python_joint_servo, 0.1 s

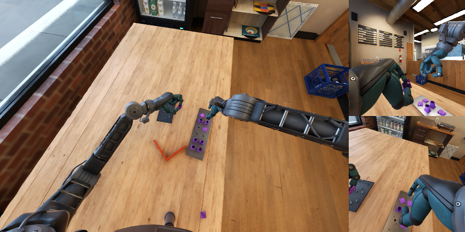R joints 100 50 -112 119 62 -59 99, 507 -125 151, -12 33 -94, 95 -23 -20, 19, tips 17 23 107, 17 71 108, 6 43 74, -10 40 66. L joints 14 25 -24 109 77 -43 -9, 514 13 162, 3 -77 -63, -75 40 -52, 9, tips 18 -30 107, 18 -63 108, 7 -45 63, -10 -43 56. Torso joints 301. Base. Head 7 65. Camera 220 8 683, 42 5 -91, 12 -99 0
right.servo_j([1.746, 0.880, -1.947, 2.073, 1.078, -1.027, 1.728])
right.gripper.move(0.019)
right.move_thumb(0.017, 0.023, 0.107)
right.move_index(0.017, 0.071, 0.108)
right.move_middle(0.006, 0.043, 0.074)
right.move_ring(-0.010, 0.040, 0.066)
left.servo_j([0.239, 0.429, -0.411, 1.899, 1.337, -0.752, -0.157])
left.gripper.move(0.009)
left.move_thumb(0.018, -0.030, 0.107)
left.move_index(0.018, -0.063, 0.108)
left.move_middle(0.007, -0.045, 0.063)
left.move_ring(-0.010, -0.043, 0.056)
torso.move(0.301)
base.move(0.000, 0.000, 0.000)
head.move(0.123, 1.135)

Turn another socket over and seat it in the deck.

right.servo_j([1.713, 0.924, -1.914, 2.050, 1.169, -0.950, 1.738])
right.move_thumb(0.017, 0.024, 0.107)
right.move_index(0.017, 0.070, 0.108)
left.servo_j([0.207, 0.387, -0.389, 1.871, 1.426, -0.721, -0.241])
left.gripper.move(0.000)
left.move_thumb(0.018, -0.034, 0.105)
left.move_index(0.019, -0.059, 0.106)
left.move_middle(0.007, -0.044, 0.063)
left.move_ring(-0.010, -0.042, 0.056)
torso.move(0.302)
